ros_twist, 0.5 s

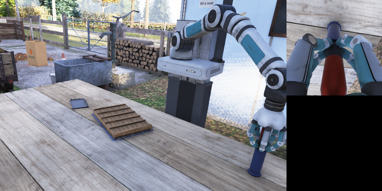R 421 588 884, 0 0 -100, 71 70 0, 22, tips 0 -20 146, 19 -6 146, 11 15 145, -11 15 145, -18 -6 146. Base. Camera 1211 662 1293, -72 -60 -34, -65 76 5

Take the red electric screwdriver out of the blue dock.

twist: {linear: {x: 0.000, y: 0.000, z: 0.053}, angular: {x: 0.00, y: 0.00, z: 0.00}}
gripper: {position: 0.007}
thumb: {thumb_x: 0.000, thumb_y: 0.002, thumb_z: -0.002}
index: {index_x: 0.000, index_y: 0.000, index_z: -0.002}
middle: {middle_x: 0.002, middle_y: 0.001, middle_z: 0.002}
ring: {ring_x: -0.001, ring_y: -0.002, ring_z: 0.000}
little: {little_x: 0.000, little_y: 0.000, little_z: 0.000}
cmd_vel: {linear: {x: 0.000, y: 0.000}, angular: {z: 0.000}}
